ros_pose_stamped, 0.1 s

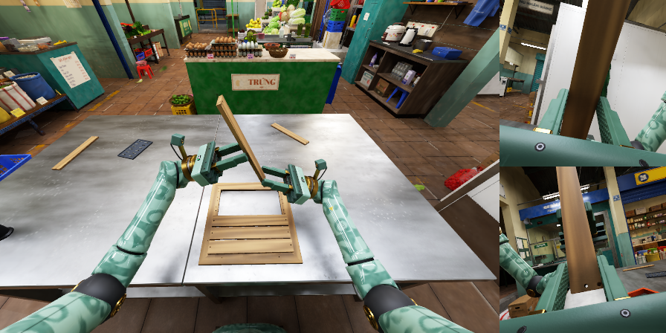R 478 -50 217, 0 92 38, 100 0 0, 38. L 477 14 307, 0 -92 39, -100 0 0, 38. Base. Head -1 45. Camera 168 -1 565, 71 -1 -71, -1 -100 0
right_pose: {position: {x: 0.4781, y: -0.0497, z: 0.2165}, orientation: {x: -0.392, y: -0.395, z: -0.587, w: 0.588}}
right_gripper: {position: 0.0383}
left_pose: {position: {x: 0.4773, y: 0.0141, z: 0.3068}, orientation: {x: 0.389, y: -0.390, z: 0.592, w: 0.588}}
left_gripper: {position: 0.0383}
base: {forward: 0.0000, left: 0.0000, turn_left: 0.000}
head: {pan: -0.011, tilt: 0.785}

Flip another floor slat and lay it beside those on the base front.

right_pose: {position: {x: 0.4786, y: -0.0497, z: 0.2170}, orientation: {x: -0.392, y: -0.395, z: -0.587, w: 0.588}}
right_gripper: {position: 0.0643}
left_pose: {position: {x: 0.4771, y: 0.0141, z: 0.3066}, orientation: {x: 0.390, y: -0.391, z: 0.591, w: 0.588}}
left_gripper: {position: 0.0001}
